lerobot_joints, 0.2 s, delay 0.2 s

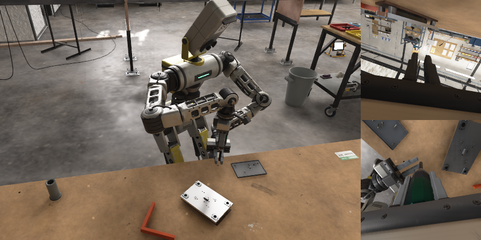R joints 90 45 -77 111 94 -102 35, 406 -165 224, 1 1 -100, 53 -85 0, 35. L joints 60 11 -113 104 -40 -60 -74, 393 -153 91, 70 -70 -11, 71 71 0, 14. Torso joints 371. Base. Camera 944 -883 925, -62 55 -57, 65 76 2
{"right_j1.pos": 89.8, "right_j2.pos": 44.5, "right_j3.pos": -76.7, "right_j4.pos": 111.0, "right_j5.pos": 94.5, "right_j6.pos": -102.0, "right_j7.pos": 35.0, "right_grip.pos": 31, "left_j1.pos": 60.3, "left_j2.pos": 10.6, "left_j3.pos": -113.1, "left_j4.pos": 103.9, "left_j5.pos": -39.5, "left_j6.pos": -59.9, "left_j7.pos": -73.9, "left_grip.pos": 12, "t1.pos": 371.4, "forward.pos": 0.0, "left.pos": 0.0, "turn_left.pos": 0.0}

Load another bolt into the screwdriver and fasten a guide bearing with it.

{"right_j1.pos": 91.4, "right_j2.pos": 44.6, "right_j3.pos": -75.6, "right_j4.pos": 108.2, "right_j5.pos": 95.6, "right_j6.pos": -104.0, "right_j7.pos": 32.5, "right_grip.pos": 23, "left_j1.pos": 60.2, "left_j2.pos": 10.6, "left_j3.pos": -113.2, "left_j4.pos": 103.9, "left_j5.pos": -39.6, "left_j6.pos": -59.9, "left_j7.pos": -73.9, "left_grip.pos": 12, "t1.pos": 371.5, "forward.pos": 0.0, "left.pos": 0.0, "turn_left.pos": 0.0}
